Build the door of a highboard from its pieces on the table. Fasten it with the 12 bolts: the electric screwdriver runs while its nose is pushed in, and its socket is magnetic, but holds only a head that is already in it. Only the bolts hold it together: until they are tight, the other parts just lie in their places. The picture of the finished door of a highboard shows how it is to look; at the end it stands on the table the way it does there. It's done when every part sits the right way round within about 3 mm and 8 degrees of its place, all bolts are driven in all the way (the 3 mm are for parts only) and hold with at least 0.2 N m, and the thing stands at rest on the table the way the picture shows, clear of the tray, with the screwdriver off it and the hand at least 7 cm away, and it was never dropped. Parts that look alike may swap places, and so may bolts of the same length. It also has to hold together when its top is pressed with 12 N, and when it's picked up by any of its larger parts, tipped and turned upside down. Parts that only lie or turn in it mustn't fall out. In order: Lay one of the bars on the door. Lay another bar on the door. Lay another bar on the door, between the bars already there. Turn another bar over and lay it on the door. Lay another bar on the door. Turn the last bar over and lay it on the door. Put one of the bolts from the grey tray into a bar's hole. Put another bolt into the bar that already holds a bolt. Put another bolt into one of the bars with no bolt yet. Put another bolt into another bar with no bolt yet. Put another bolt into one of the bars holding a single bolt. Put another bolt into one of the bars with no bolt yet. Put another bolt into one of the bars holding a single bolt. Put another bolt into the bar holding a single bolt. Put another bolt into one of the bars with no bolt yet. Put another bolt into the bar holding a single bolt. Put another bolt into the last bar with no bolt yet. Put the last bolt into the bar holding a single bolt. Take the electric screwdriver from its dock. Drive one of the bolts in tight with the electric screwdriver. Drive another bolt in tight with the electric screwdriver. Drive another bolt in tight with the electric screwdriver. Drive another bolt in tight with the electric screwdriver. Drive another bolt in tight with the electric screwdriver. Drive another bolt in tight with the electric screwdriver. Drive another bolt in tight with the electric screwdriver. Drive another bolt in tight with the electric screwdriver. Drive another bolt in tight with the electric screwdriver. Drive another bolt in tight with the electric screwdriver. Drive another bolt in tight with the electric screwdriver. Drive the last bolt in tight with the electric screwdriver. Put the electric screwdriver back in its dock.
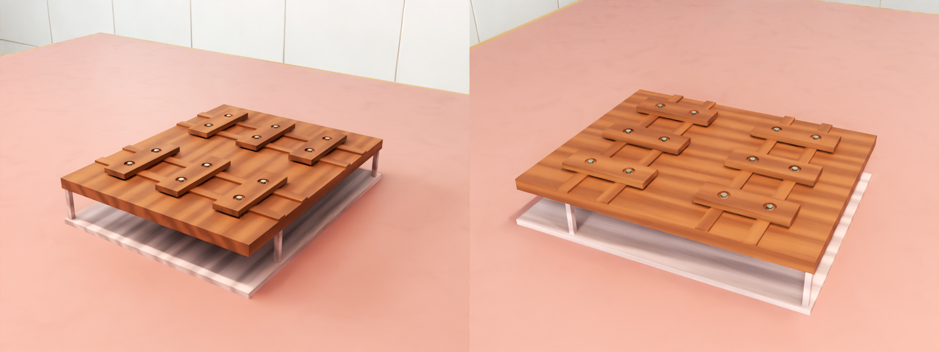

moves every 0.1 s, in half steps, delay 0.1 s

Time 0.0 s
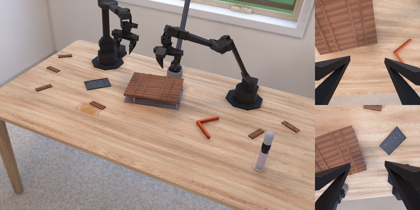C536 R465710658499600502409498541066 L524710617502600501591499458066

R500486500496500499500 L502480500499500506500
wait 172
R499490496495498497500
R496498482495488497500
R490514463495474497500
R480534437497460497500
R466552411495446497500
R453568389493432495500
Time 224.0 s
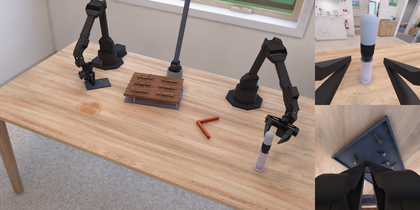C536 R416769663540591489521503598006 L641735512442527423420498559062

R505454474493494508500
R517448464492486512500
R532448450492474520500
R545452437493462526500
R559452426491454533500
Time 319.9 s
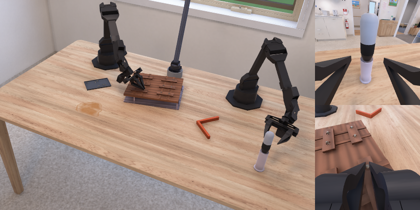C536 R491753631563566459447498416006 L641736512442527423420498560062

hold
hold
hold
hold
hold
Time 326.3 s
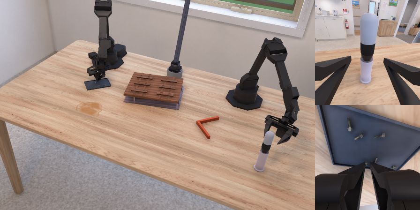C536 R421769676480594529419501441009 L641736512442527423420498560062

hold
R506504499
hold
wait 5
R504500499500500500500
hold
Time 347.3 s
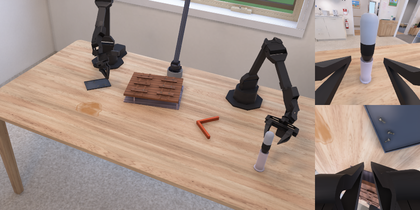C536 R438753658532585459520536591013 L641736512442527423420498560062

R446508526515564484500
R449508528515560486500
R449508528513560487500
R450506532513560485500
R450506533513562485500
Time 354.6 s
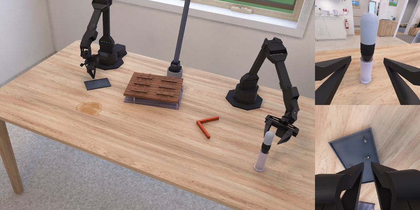C536 R416762672519598496485507599013 L641736512442527423420498560062

R501490485503430505500
R501490485503432505500
R501492485503432505500
R501492487503432503500
R501492487505430503500
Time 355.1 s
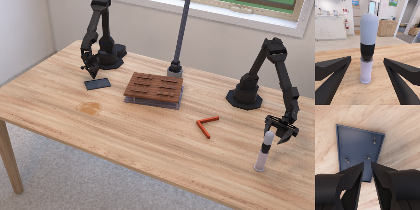C536 R416762672515599508441502581013 L641736512442527423420498560062

R501492487507430503500
R501492487506432501500
R501490487506432501500
R499492488508432498500
R499492486508432498500
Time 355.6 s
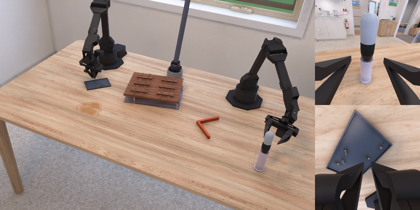C536 R416762672509598520411499545013 L641736512442527423420498560062

R499492486510432498500
R499494488510432498500
R501494487512434497500
R502496489511440495500
R503502487509450496500
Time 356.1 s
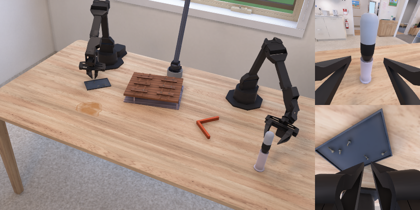C536 R416763672500595530400499504013 L641736512442527423420498560062

R505508487505460497500
R504516491504474499500
R505520497
R503518497
R502514500
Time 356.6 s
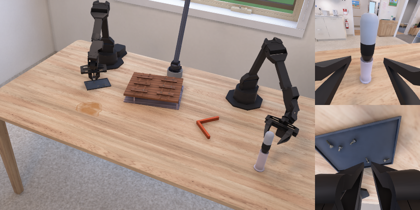C536 R417766671494593535402502479013 L641736512442527423420498560062

R502508500500498500500
hold
hold
hold
hold
hold
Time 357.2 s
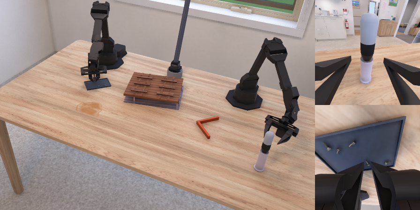C536 R417768672494593536402502479013 L641736512442527423420498560062

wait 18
R501494496
R500486492496498501500
R499476488494500501500
R497470486492504502500
R497464486490510502500
R495462489488522503500
R497464495486534503500
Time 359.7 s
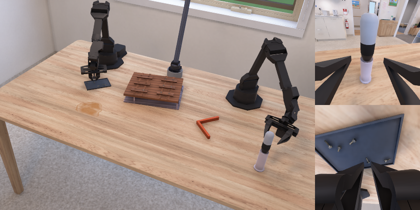C536 R417766672495593536402502481013 L641736512442527423420498560062

R494468493484548501500
R494474493482558502500
R493482497482564502500
R493486497482568504500
R495488497482568504500
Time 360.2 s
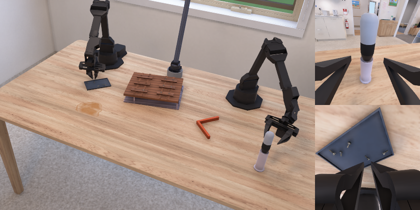C536 R417763671504596529401499516013 L641736512442527423420498560062

R497488497484568501500
R499488496484568501500
R497488497485570499500
R497488497485570499500
R495488497487570499500
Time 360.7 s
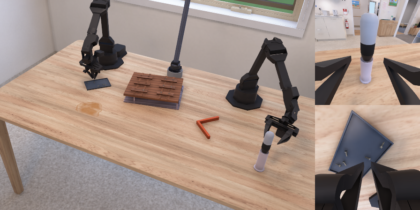C536 R417763671513597519417500555013 L641736512442527423420498560062

R493488497489570498500
R493488497489568498500
R493488497489568496500
R496486499489568496500
R496488499491568496500
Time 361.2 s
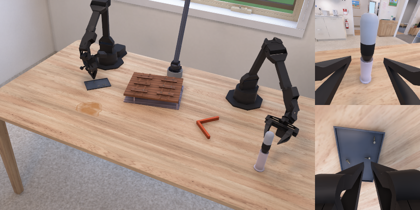C536 R416762672520598505456505589013 L641736512442527423420498560062

R496488499492566493500
R496488499492566493500
R495488497492568492500
R495490497492568492500
R495490497494568491500
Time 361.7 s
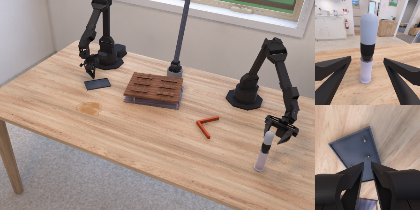C536 R416762672524597492501508600013 L641736512442527423420498560062

R496490499494568489500
R496490499494570489500
R494490499494570489500
R494490499493570487500
R494490499493568487500
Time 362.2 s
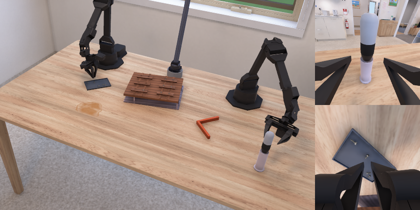C536 R416762672524595479547508588013 L641736512442527423420498560062

R494492499495566485500
R494494499495564485500
R494498499495558487500
R494508501495548489500
R494516501496536493500
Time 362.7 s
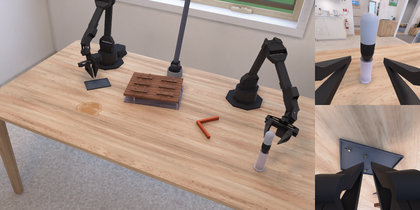C536 R415762673522592468580502560013 L641736512442527423420498560062

R490522502497524497500
R490522500
R490518500
R494512499
hold
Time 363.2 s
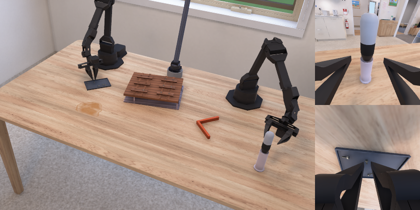C536 R414766673520591464587501550013 L641736512442527423420498560062

hold
hold
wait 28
R496502499
R496508499
R496514501
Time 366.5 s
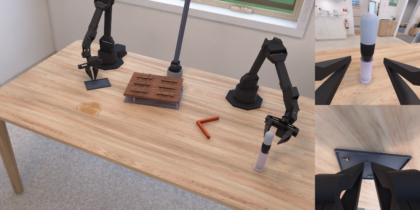C536 R414767673520591464587501549013 L641736512442527423420498560062

R496518501
R496516501
hold
hold
hold
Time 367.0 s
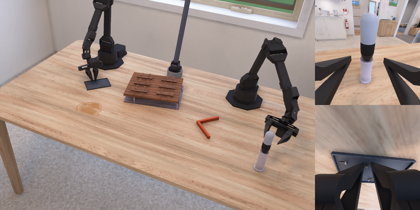C536 R414769673520591464587501550013 L641736512442527423420498560062

hold
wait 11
R496502501500500500487
hold
hold
hold
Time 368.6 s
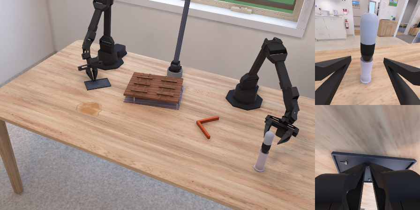C536 R414769673520591463587501549007 L641736512442527423420498560062

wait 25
R498502500
R497494497498500500500
R498484490496500501500
R499474488495498503500
R503464485495496503500
R505456476495488507500
R510452469496478511500
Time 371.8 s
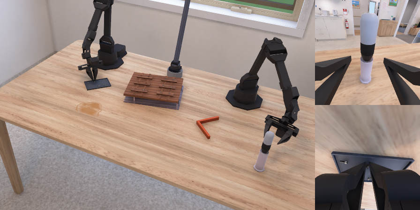C536 R414768673520591464587500550006 L641736512442527423420498560062

R518456459498466519500
R524462452499456525500
R533466446500446529500
R537472443501442533500
R537474443501442533500
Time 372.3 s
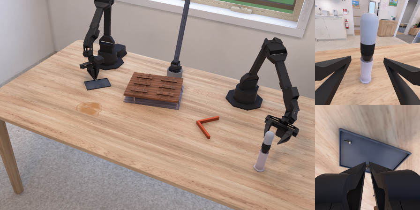C536 R418763668518594470573508567006 L641736512442527423420498560062

R539474444499442533500
R541474444497442533500
R545474443495440534500
R549472442495438534500
R551470442493438534500
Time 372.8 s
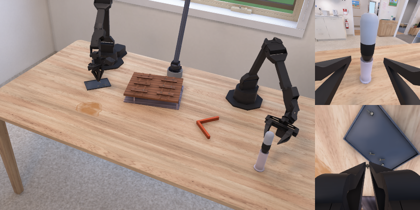C536 R426760659508597477538519590006 L641736512442527423420498560062

R553470443492436537500
R555470445489438535500
R560472446489438535500
R564472447487438536500
R565470449487440534500
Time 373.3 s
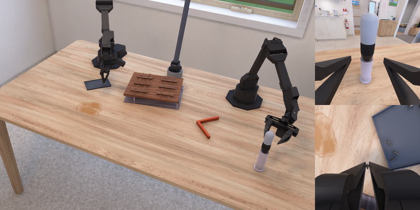C536 R436757651495597475493525597006 L641736512442527423420498560062

R565468453485440532500
R566468455482440531500
R568468454482440531500
R572466455480440531500
R576466457478440531500
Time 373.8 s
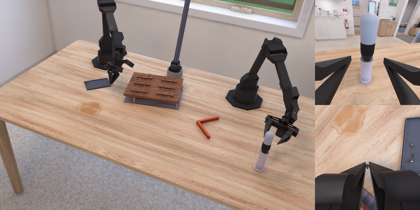C536 R448754644485592464451525584006 L641736512442527423420498560062

R577466459478440531500
R577468460478442529500
R582468462476442530500
R586468463473440528500
R593464465473438528500
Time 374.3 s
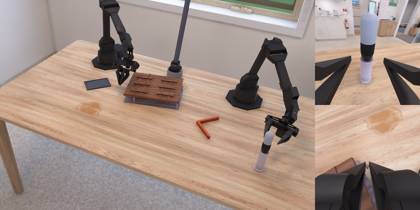C536 R461751638483584448419518555006 L641736512442527423420498560062

R594464471473440526500
R586474479475444526500
R576484490478452521500
R560496495481462516500
R544506503486474511500
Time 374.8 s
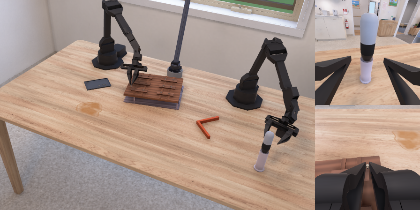C536 R476748634492573432402506519006 L641736512442527423420498560062

R528514506492484508500
R516512507
R510510506
R507506505
hold
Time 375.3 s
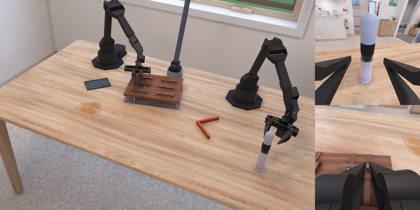C536 R481751634495569427400501508006 L641736512442527423420498560062

hold
hold
hold
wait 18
R504498501
R502502502
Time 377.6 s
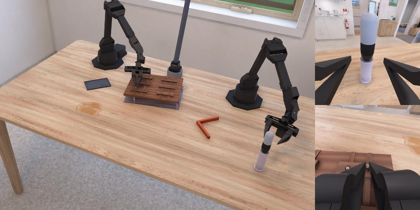C536 R481752635495569427400501508006 L641736512442527423420498560062

R500508502
R499508504
R496506501
R495500495
R500498498
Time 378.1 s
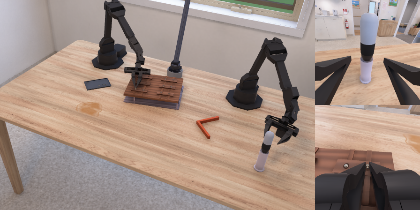C536 R481754635496568427400501507006 L641736512442527423420498560062

R505498505
R508496507
R508494507
R505494503
R497494497
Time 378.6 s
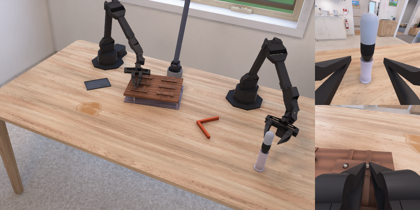C536 R481754635495568427400501507006 L641736512442527423420498560062

R495496495
hold
R500496498
R507494505
R510494506
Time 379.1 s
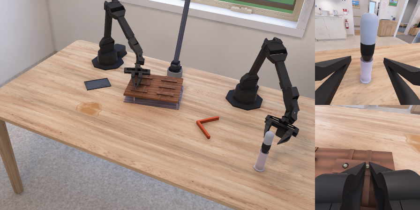C536 R481754635496568427400501507006 L641736512442527423420498560062

R510496506
R504496501
R496498493
R494498491
hold
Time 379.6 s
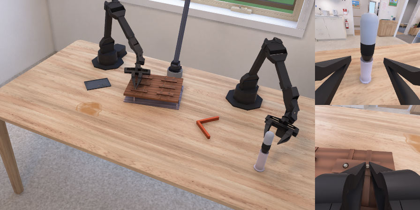C536 R481754635496568427400501507006 L641736512442527423420498560062

R495500495
R500500498
R500500500
hold
hold
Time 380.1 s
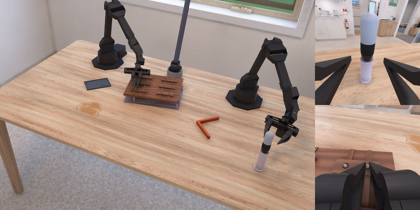C536 R481754635496568427400501507006 L641736512442527423420498560062

hold
hold
hold
hold
hold
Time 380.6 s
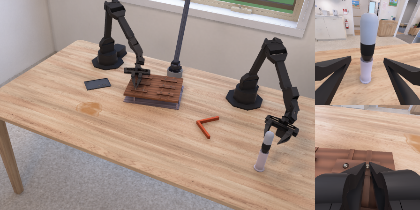C536 R481754635496568427400501507006 L641736512442527423420498560062

hold
hold
hold
hold
hold
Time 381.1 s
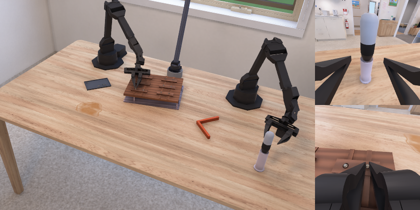C536 R481754635496568427400501507006 L641736512442527423420498560062

hold
hold
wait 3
R500500500500500500515
R500500500500500500505
hold
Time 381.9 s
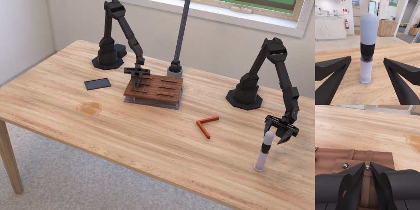C536 R481754635496568427400501507010 L641736512442527423420498560062

R502490498498500498500
R503470493495500495500
R500458492495502495500
R496448491495504495500
R486440491497510497500
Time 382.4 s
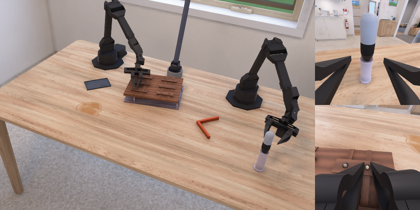C536 R480754635496568427400501507011 L641736512442527423420498560062

R472434492502518500500
R452438494509528502500
R432446499517536504503
R418462502526544505500
R411478505534548505496
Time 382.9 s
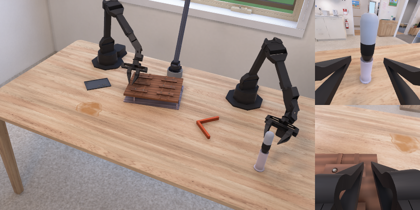C536 R472749637482574435402494520014 L641736512442527423420498560062

R408488510541550501500
R407500514547548498500
R409508522549544491500
R414510527548542485500
R417514531549538479500
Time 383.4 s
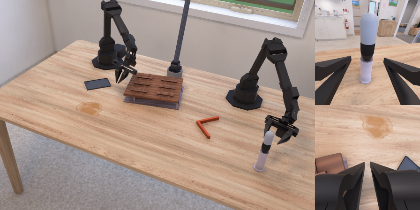C536 R455750640466588466412482543010 L641736512442527423420498560062

R417516533547536473500
R416522539546532465500
R418526547544530460500
R425524549539528453500
R433524550534526448500
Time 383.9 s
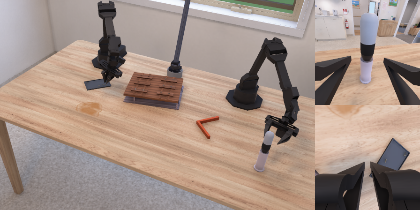C536 R438756649479598506419479555010 L641736512442527423420498560062

R441522550527524447500
R447522547521520446500
R457522538514516452500
R466526530508514461500
R478526519504510472500
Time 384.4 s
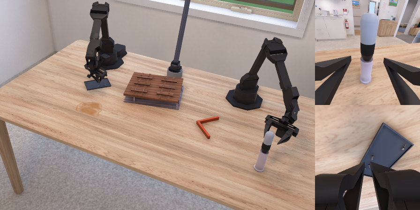C536 R426762659518595526423497564010 L641736512442527423420498560062

R488528511502508483500
R493524506500504490500
R497518503
R496510501
hold
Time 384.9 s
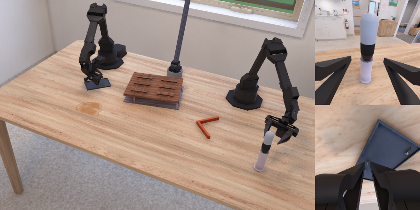C536 R423767661528592527425503566010 L641736512442527423420498560062

hold
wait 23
R498498500
R496504501
R496510501
R496514501
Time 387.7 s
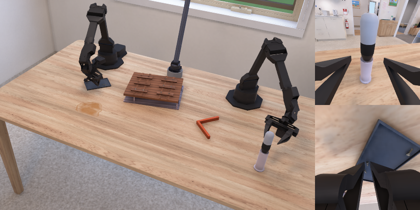C536 R423768661528592527425503566010 L641736512442527423420498560062

R498512500
R498508500
hold
hold
hold
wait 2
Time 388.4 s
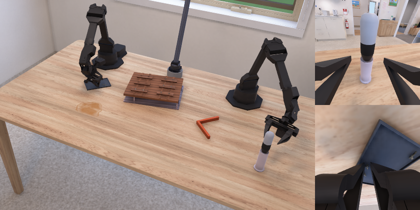C536 R423770661528592527425504566010 L641736512442527423420498560062

hold
hold
hold
hold
hold
hold
hold
hold
hold
hold
R498500498498500500490
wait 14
